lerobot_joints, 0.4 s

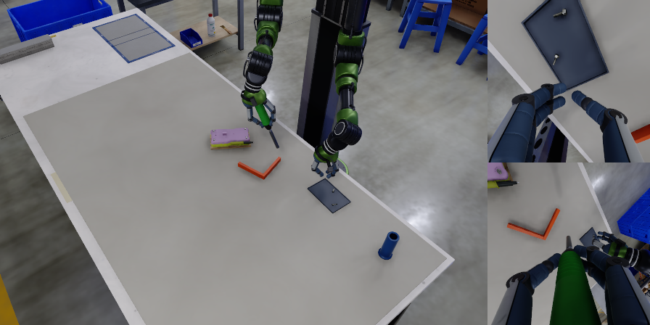R joints -44 28 70 -14 -86 -96, 483 218 1007, -22 39 -90, -75 52 41, 16, tips 0 -17 146, 12 16 146, -12 17 146. L joints 46 -2 79 34 -79 91, 353 435 823, -14 2 -99, 78 -62 -12, 8, tips 0 13 146, 12 -12 146, -12 -12 146. Torso joints 797. Base. Camera 1246 1074 1995, -42 -55 -73, -79 61 0
{"right_j1.pos": -44.2, "right_j2.pos": 28.3, "right_j3.pos": 69.6, "right_j4.pos": -14.3, "right_j5.pos": -86.3, "right_j6.pos": -95.6, "right_grip.pos": 13, "right_thumb_x.pos": 0.0, "right_thumb_y.pos": -17.4, "right_thumb_z.pos": 145.6, "right_index_x.pos": 11.5, "right_index_y.pos": 15.6, "right_index_z.pos": 146.3, "right_middle_x.pos": -11.5, "right_middle_y.pos": 16.6, "right_middle_z.pos": 146.1, "left_j1.pos": 45.6, "left_j2.pos": -1.7, "left_j3.pos": 79.5, "left_j4.pos": 34.2, "left_j5.pos": -79.2, "left_j6.pos": 90.8, "left_grip.pos": 6, "left_thumb_x.pos": 0.0, "left_thumb_y.pos": 13.2, "left_thumb_z.pos": 145.7, "left_index_x.pos": 11.5, "left_index_y.pos": -12.0, "left_index_z.pos": 146.5, "left_middle_x.pos": -11.5, "left_middle_y.pos": -11.7, "left_middle_z.pos": 146.4, "t1.pos": 797.0, "forward.pos": 0.0, "left.pos": 0.0, "turn_left.pos": 0.0}

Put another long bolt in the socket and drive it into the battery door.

{"right_j1.pos": -44.2, "right_j2.pos": 28.2, "right_j3.pos": 70.0, "right_j4.pos": -14.3, "right_j5.pos": -86.5, "right_j6.pos": -95.7, "right_grip.pos": 1, "right_thumb_x.pos": 0.0, "right_thumb_y.pos": -6.8, "right_thumb_z.pos": 142.1, "right_index_x.pos": 11.5, "right_index_y.pos": 10.4, "right_index_z.pos": 144.9, "right_middle_x.pos": -11.5, "right_middle_y.pos": 6.6, "right_middle_z.pos": 142.2, "left_j1.pos": 51.0, "left_j2.pos": 4.9, "left_j3.pos": 69.9, "left_j4.pos": 34.5, "left_j5.pos": -77.5, "left_j6.pos": 101.6, "left_grip.pos": 6, "left_thumb_x.pos": 0.0, "left_thumb_y.pos": 12.7, "left_thumb_z.pos": 145.6, "left_index_x.pos": 11.5, "left_index_y.pos": -11.6, "left_index_z.pos": 146.4, "left_middle_x.pos": -11.5, "left_middle_y.pos": -11.3, "left_middle_z.pos": 146.4, "t1.pos": 797.1, "forward.pos": 0.0, "left.pos": -0.1, "turn_left.pos": 0.0}
